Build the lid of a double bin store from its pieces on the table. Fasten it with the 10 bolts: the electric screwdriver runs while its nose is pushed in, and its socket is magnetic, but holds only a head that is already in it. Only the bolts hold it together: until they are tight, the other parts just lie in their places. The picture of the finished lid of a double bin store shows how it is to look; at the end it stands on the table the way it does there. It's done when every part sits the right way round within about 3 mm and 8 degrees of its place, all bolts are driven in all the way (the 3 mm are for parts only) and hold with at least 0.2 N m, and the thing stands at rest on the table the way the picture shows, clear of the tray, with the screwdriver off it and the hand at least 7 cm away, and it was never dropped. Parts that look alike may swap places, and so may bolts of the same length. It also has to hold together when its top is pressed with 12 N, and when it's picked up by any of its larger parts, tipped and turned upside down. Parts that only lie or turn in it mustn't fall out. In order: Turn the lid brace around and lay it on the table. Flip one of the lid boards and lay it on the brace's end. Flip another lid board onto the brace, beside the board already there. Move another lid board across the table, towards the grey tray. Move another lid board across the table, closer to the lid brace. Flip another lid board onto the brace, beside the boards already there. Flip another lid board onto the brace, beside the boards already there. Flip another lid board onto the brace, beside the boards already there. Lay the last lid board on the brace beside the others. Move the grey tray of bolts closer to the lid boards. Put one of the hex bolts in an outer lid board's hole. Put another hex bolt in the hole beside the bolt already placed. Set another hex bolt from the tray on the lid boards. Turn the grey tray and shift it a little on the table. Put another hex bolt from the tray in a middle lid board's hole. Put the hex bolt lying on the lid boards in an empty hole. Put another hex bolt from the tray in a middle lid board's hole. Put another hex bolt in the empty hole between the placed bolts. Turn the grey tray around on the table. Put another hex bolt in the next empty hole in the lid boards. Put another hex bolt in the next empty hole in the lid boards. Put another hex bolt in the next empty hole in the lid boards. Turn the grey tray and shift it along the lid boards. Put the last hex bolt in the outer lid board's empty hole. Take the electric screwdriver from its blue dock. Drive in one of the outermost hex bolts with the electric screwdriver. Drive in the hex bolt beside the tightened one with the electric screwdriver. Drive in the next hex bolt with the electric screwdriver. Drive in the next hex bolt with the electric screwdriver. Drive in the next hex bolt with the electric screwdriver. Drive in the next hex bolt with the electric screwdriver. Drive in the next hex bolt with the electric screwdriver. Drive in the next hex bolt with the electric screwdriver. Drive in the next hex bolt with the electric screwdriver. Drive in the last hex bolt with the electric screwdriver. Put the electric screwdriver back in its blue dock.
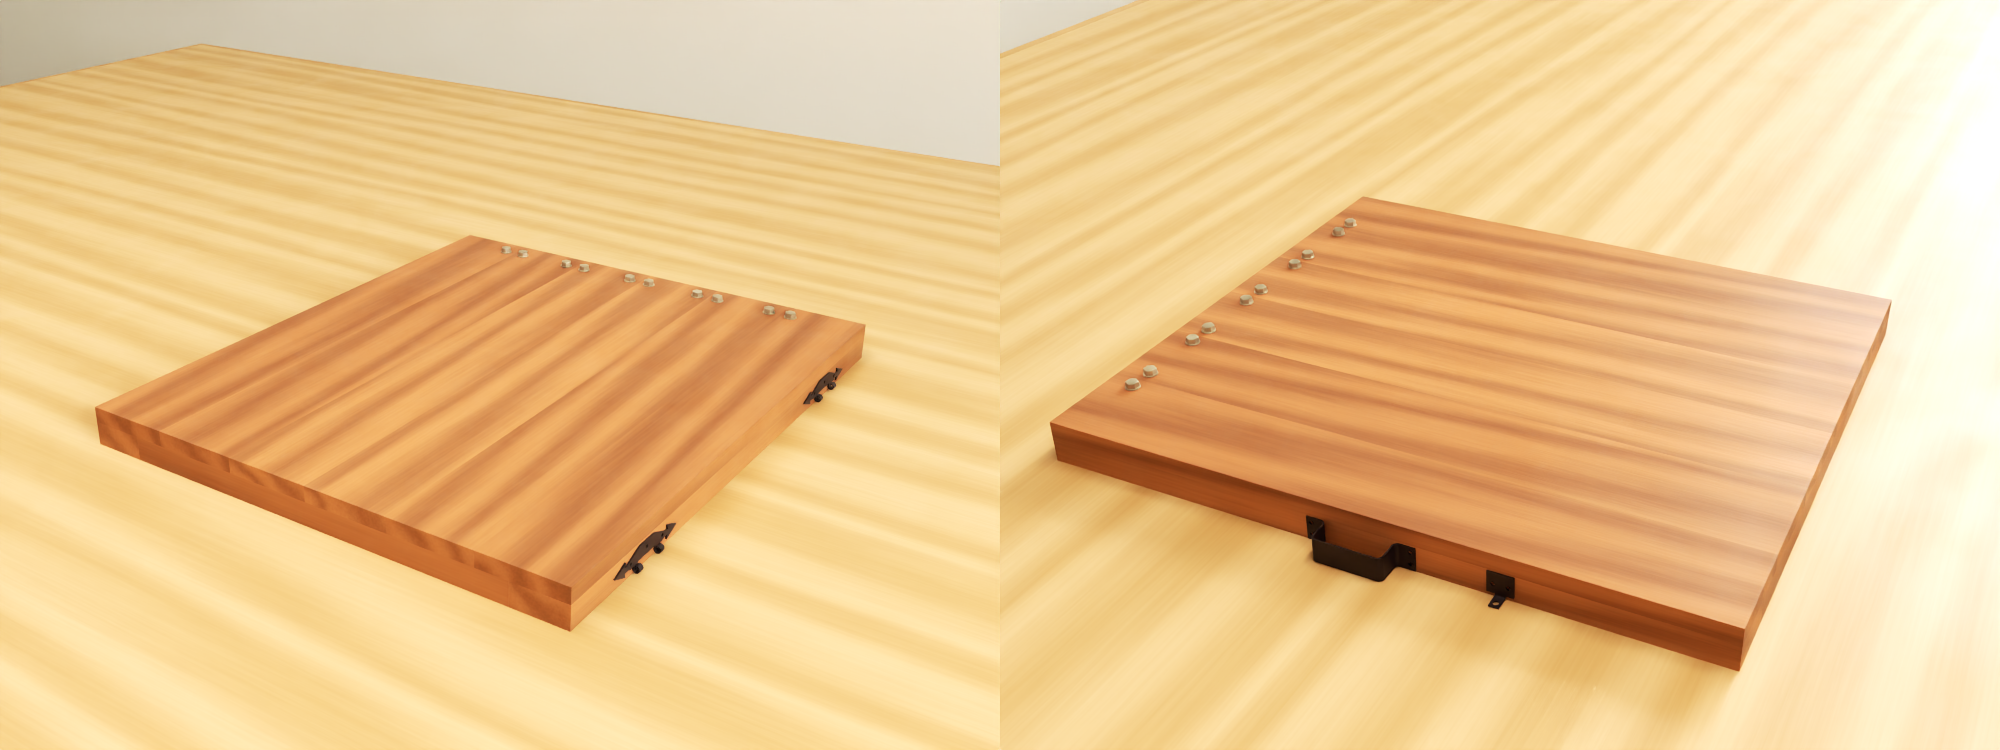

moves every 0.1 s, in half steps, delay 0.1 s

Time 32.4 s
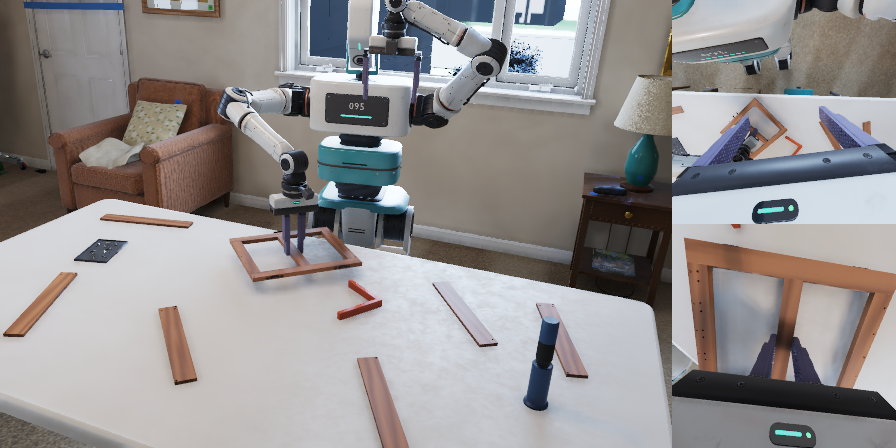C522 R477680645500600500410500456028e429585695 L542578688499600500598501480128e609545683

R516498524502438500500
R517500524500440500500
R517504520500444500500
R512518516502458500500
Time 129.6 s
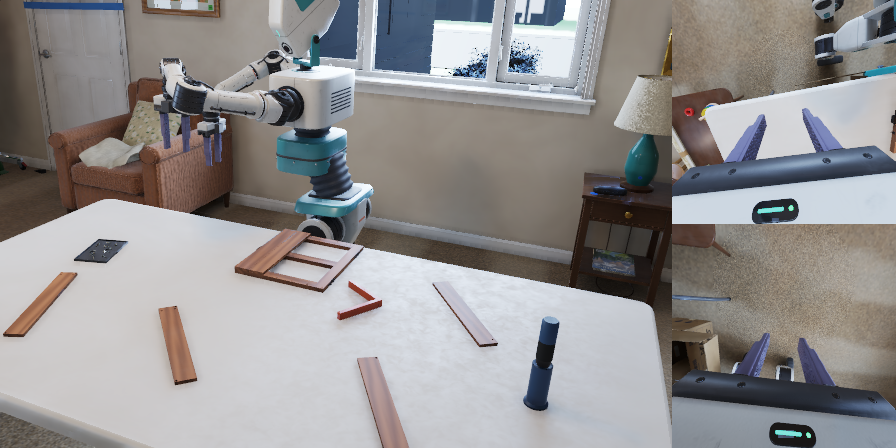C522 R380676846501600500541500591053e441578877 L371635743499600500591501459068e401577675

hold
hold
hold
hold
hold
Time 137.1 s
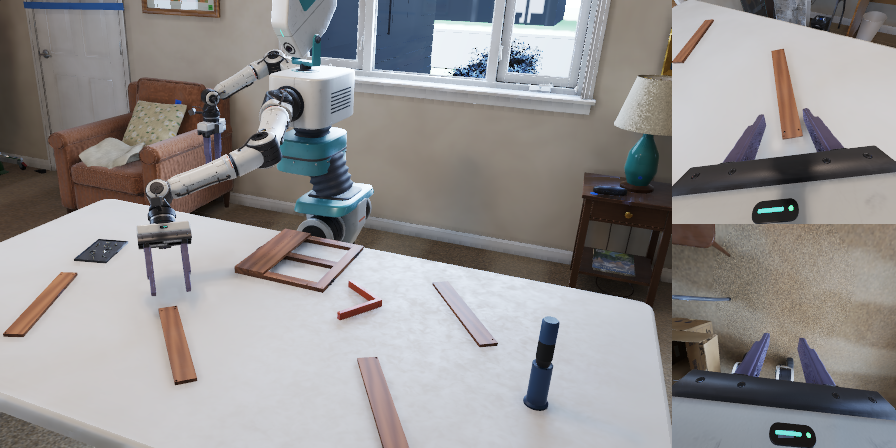C522 R380676846501600500541500591053e441578877 L409675570526568431407500464070e455606650

hold
hold
L499500498
hold
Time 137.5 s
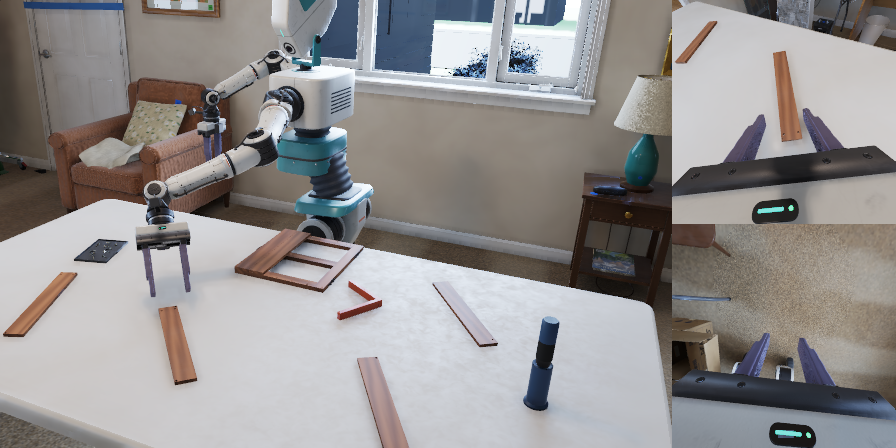C522 R380676846501600500541500591053e441578877 L409675570527567431407500464070e454606650

hold
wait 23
L502500499
L504506492501500502500
L506512482505498503500
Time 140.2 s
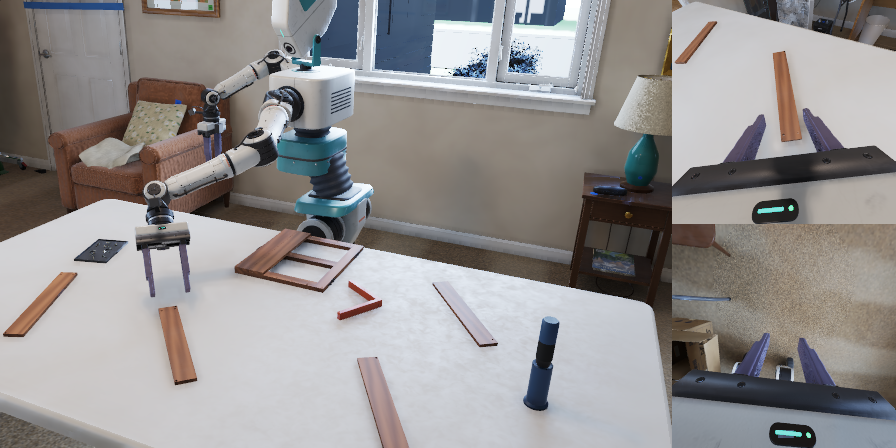C522 R380676846501600500541500591053e441578877 L408675570527567431407500464070e453606650

L508520468511500504500
L510526456514500504500
L511534453515500506500
L508538455513500507500
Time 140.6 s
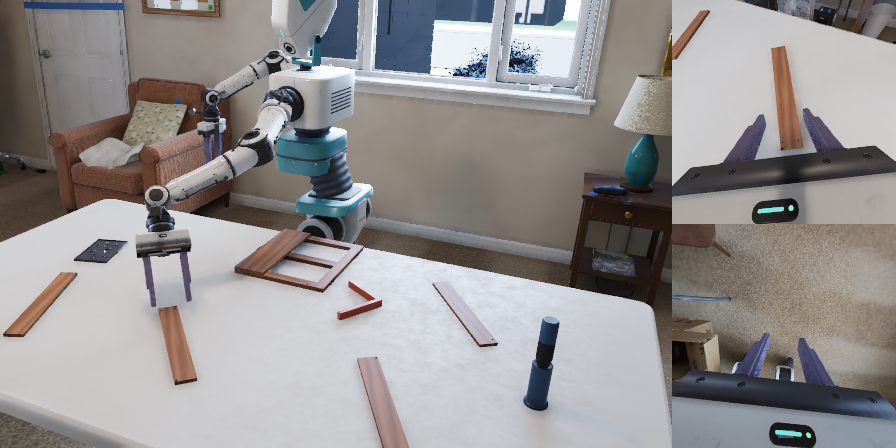C522 R380676846501600500541500591053e441578877 L411679563526573436407501463070e449607651

L505530465509500505500e444530517
L501522479
L498518491501502502500
L497512497
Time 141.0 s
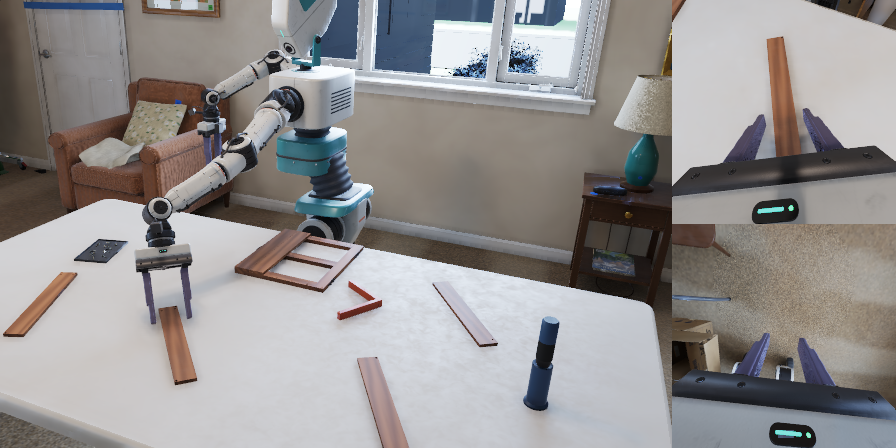C522 R380676846501600500541500591053e441578877 L412686556523578442407500463070e438612654

L500508500500500500500
hold
hold
L500500500500500500461
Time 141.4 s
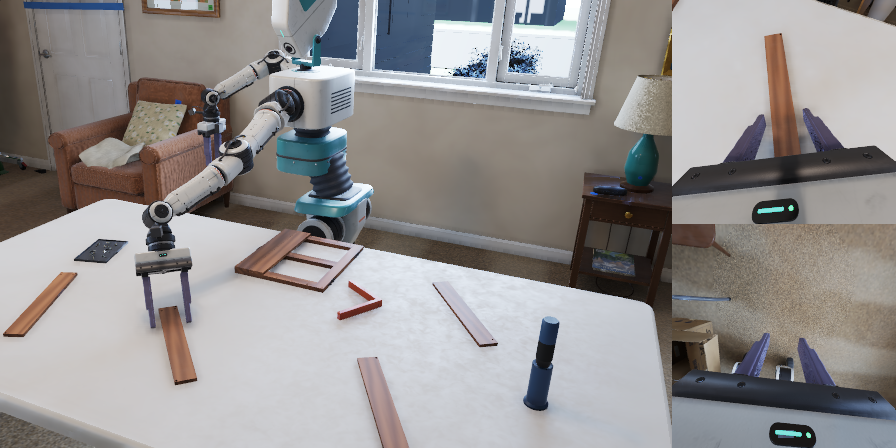C522 R380676846501600500541500591053e441578877 L412688555523578442407500463070e436614655

hold
hold
hold
hold
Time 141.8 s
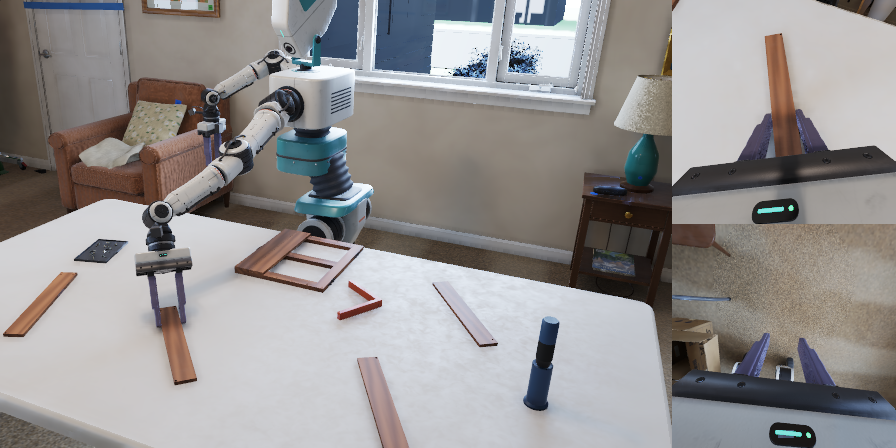C522 R380676846501600500541500591053e441578877 L412688555523578442407500463044e436614655

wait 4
L500494500
L500488500
L499476498e512496496
L497466500
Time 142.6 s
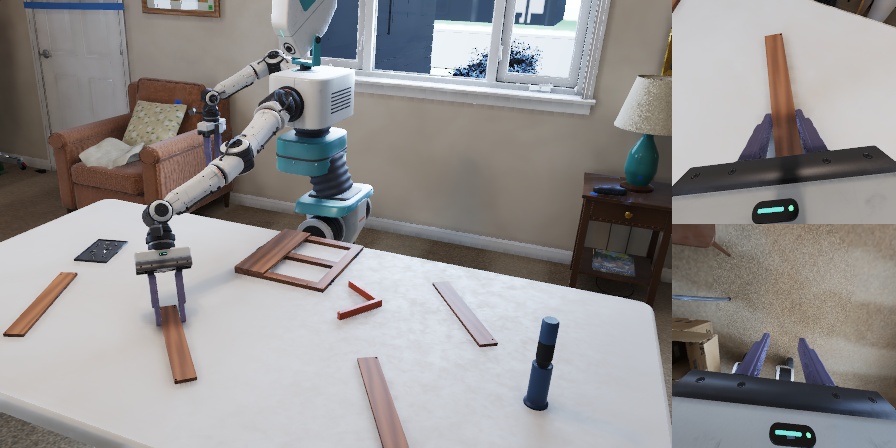C522 R380676846501600500541500591053e441578877 L412687555522579442407500463044e437613654

L498464501
L500464500
L500472500
L500482500
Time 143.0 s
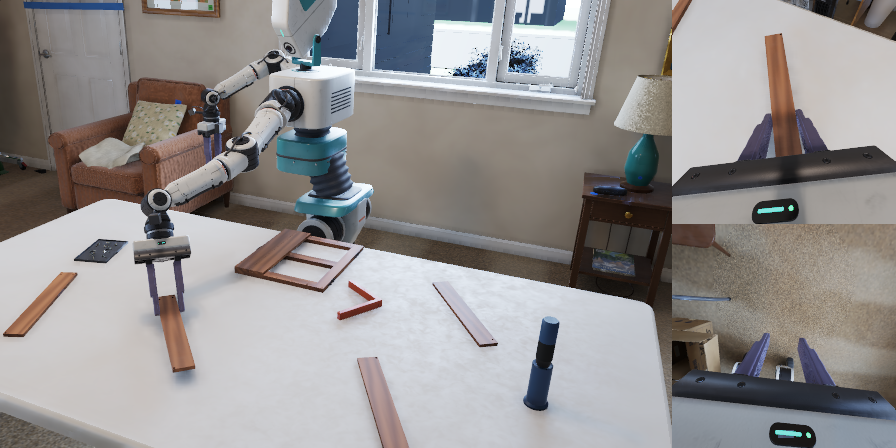C522 R380676846501600500541500591053e441577877 L411678555522579443407500464044e442610652

hold
hold
hold
hold
L500498500
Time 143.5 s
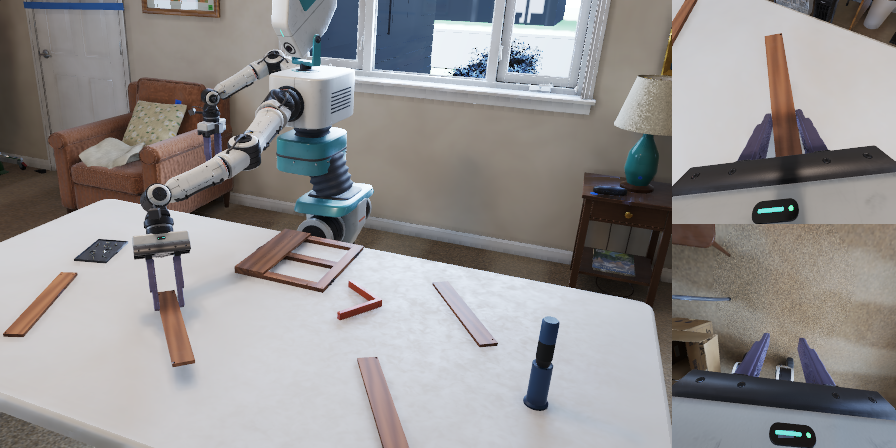C522 R380676846501600500541500591053e441577877 L411677555522579442407500463044e442610652

hold
hold
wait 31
L498498510500502500500
L492496525500504500500
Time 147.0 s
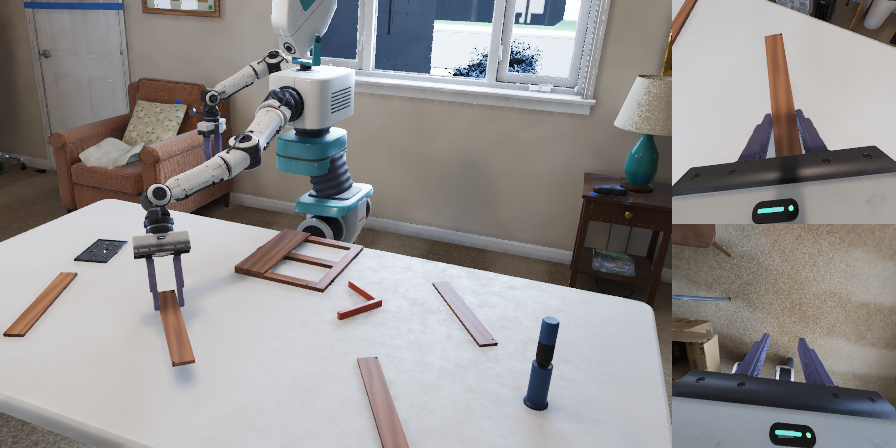C522 R380676846501600500541500591053e441577877 L411677556522579442407500464044e444609652

L488494546500506500500
L482490566500510500500
L479484579500512500500
L475480584502512499500e552506501
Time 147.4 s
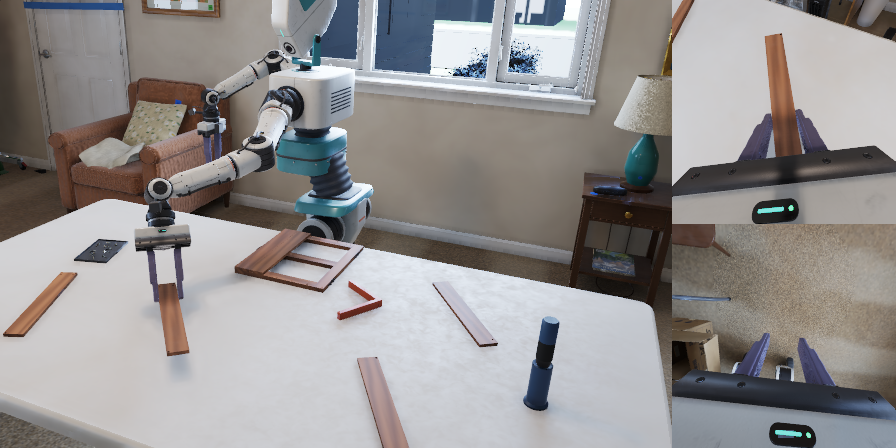C522 R380676846501600500541500591053e441577877 L409675565519578441405499469044e454610651

L471482585502514499500
L471484585502514499500
L471484585502512499500
L474486583502512499500e515504503
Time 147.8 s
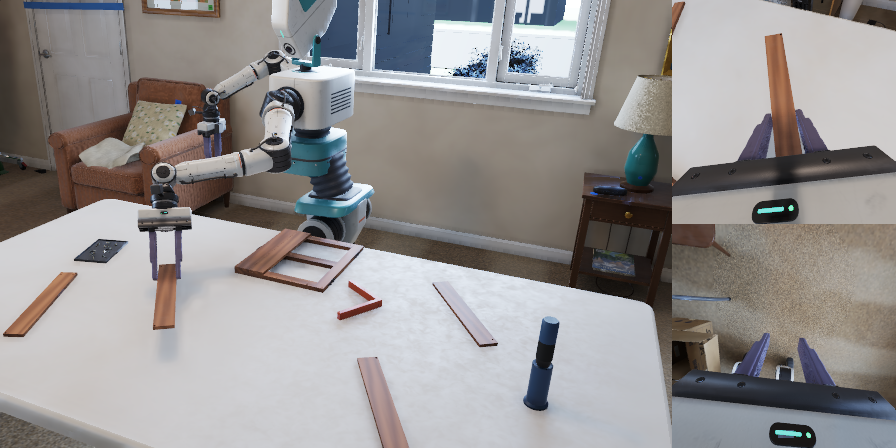C522 R380676846501600500541500591053e441578877 L402671586512578439402500480044e465610651

L474490585502512499500
L472490589502512499500
L473490588502514499500
L477488586502514499500
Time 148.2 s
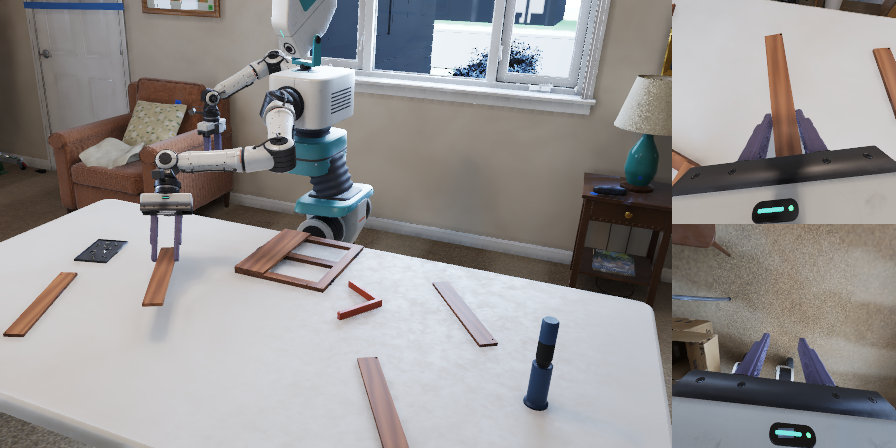C522 R380676846501600500541500591053e441578877 L397668603507578438401500488044e467610651

L478488587502512499500e492482496
L476490588500512500500e482472494
L478496587500510500500e472468491
L483506583502506499500e465472492
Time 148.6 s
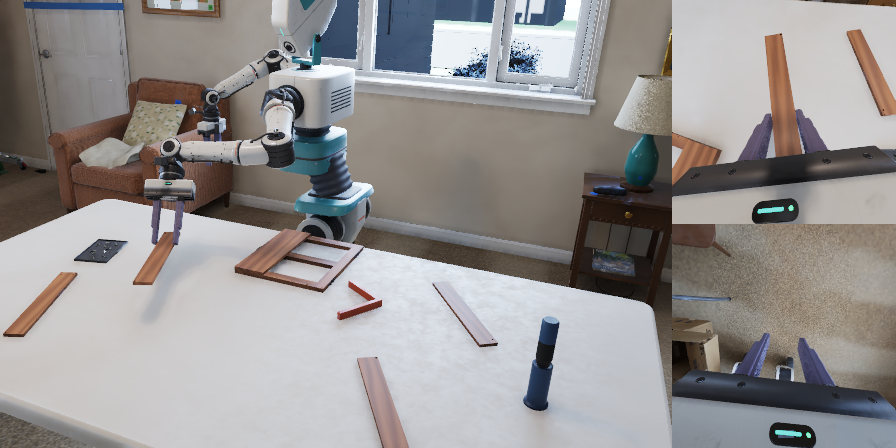C522 R380676846501600500541500591053e441577877 L392665622501578437400500498044e465606651

L479510586502506499500e451472493
L476514588
L478516587502504499500
L479516586503504500500e430480505
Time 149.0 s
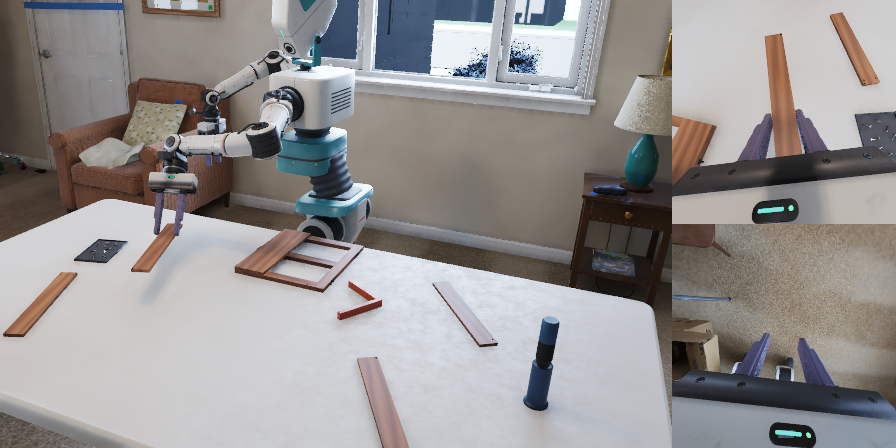C522 R380676846501600500541500591053e441578877 L387667641498578437400500503044e454600649

L479518586503504500500
L479520586502506499500
L477520586
L475518584500504500500
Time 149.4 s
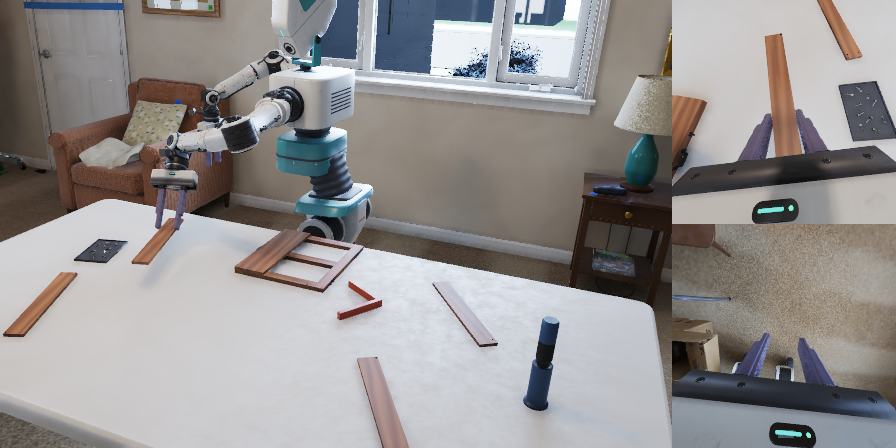C522 R380676846501600500541500591053e441578877 L383671660496578438400500506044e437597652

L475516584500506500500
L478516584
L478518582502504499500
L479520579502504499500e423492554
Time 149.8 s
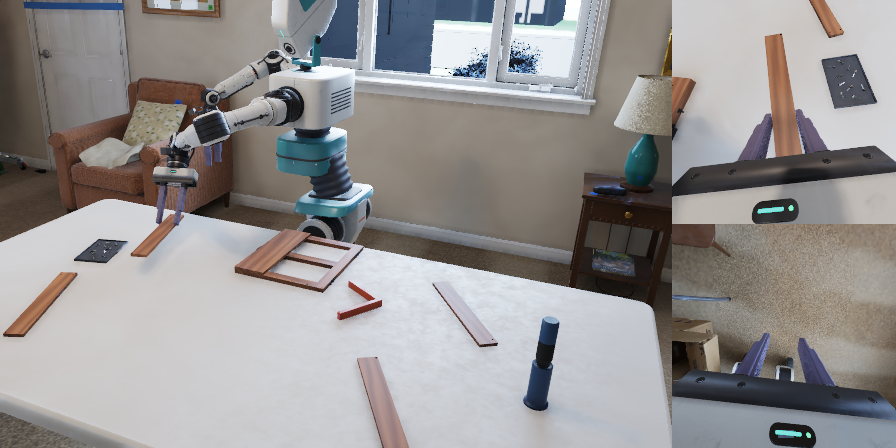C522 R380676846501600500541500591053e441578877 L377676681494578438400501510044e412595663

L483528562501504502500
L490538539
L494540518
L495536504
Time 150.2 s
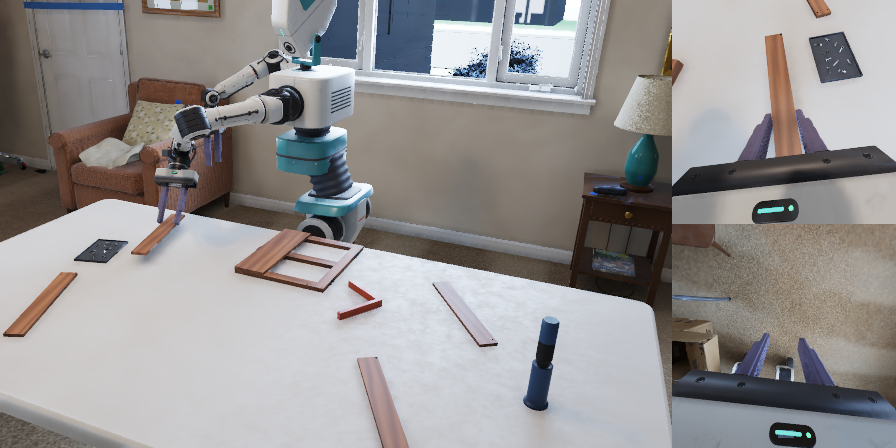C522 R380676846501600500541500591053e441577877 L374683693493578438401500512044e401596672

L497526500
L500514500500502500518
L501506502
L501502502500500500500
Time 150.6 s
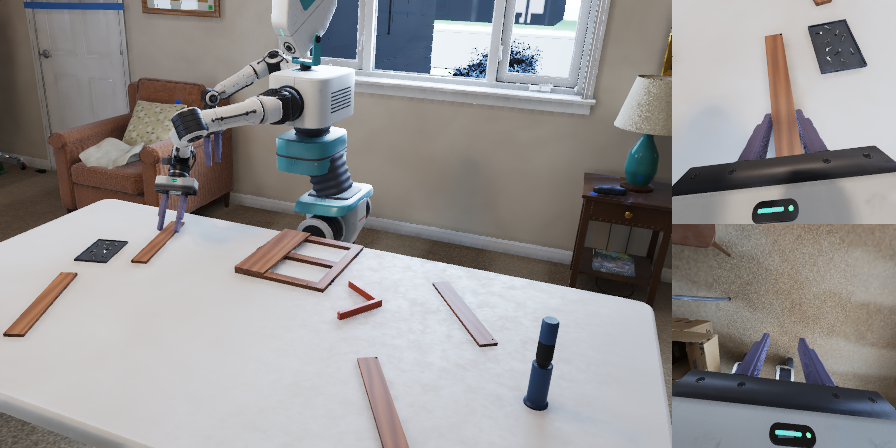C522 R380676846501600500541500591053e441577877 L373688693492578438401500513044e400597674

hold
hold
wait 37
L500498500
L498490501
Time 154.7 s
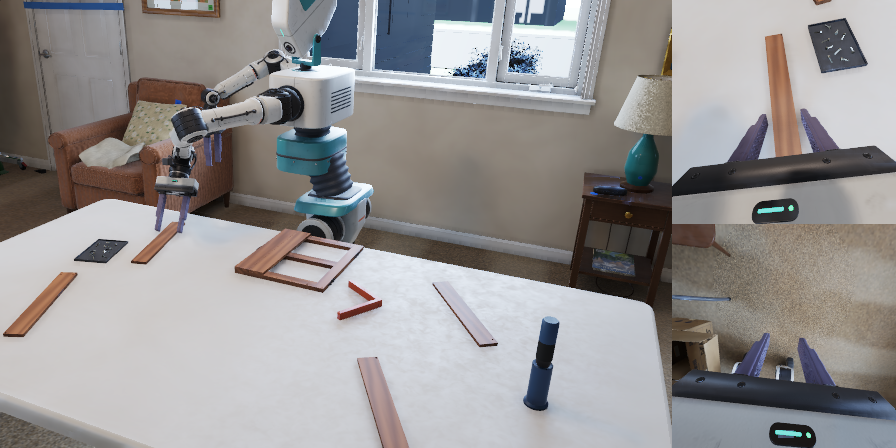C522 R380676846501600500541500591053e441577877 L373688693493578438401500512062e400597674

L498478501
L497462500
L497454500
L500462500
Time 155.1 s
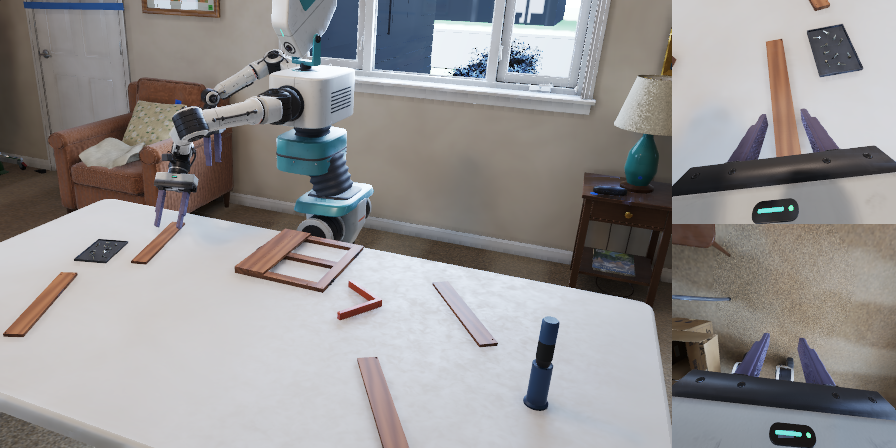C522 R380676846501600500541500591053e441577877 L373683694492578439401500512062e402596672

L500474500
hold
hold
L499500498
